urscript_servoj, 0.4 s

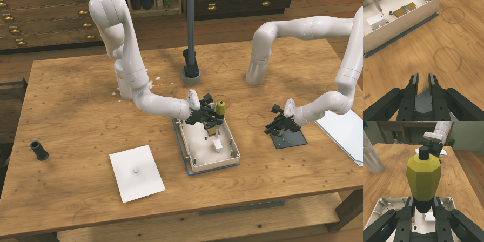R joints 5 37 -12 114 -77 52 -35, 428 28 194, -7 85 -52, 100 8 1, 32. L joints -44 59 -52 100 15 59 112, 426 280 69, -31 -50 -81, -85 52 0, 22. Camera 1148 -213 1131, -61 8 -79, 14 99 0
servoj([0.0817, 0.6409, -0.2154, 1.9979, -1.3491, 0.9118, -0.6195]) # right
rq_move(158) # right
servoj([-0.7603, 1.0357, -0.9119, 1.7460, 0.2689, 1.0243, 1.9563]) # left
rq_move(190) # left

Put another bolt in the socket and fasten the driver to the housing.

servoj([0.0796, 0.6593, -0.2139, 1.9958, -1.3537, 0.9090, -0.6015]) # right
rq_move(183) # right
servoj([-0.6561, 0.9321, -0.8921, 1.7792, 0.4231, 1.0203, 1.9868]) # left
